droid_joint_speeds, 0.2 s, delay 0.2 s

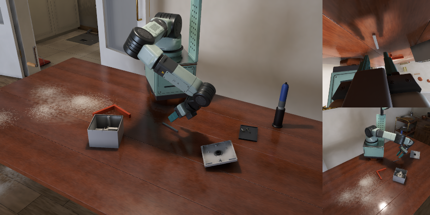R joints -52 84 60 99 -68 97 26, 51 324 74, 33 -59 -74, 88 48 0, 42. Camera 419 1519 820, -21 -85 -49, -97 24 1

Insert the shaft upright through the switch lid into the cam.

[-0.01, 0.01, 0.00, 0.00, 0.00, 0.01, -0.01, 0.55]
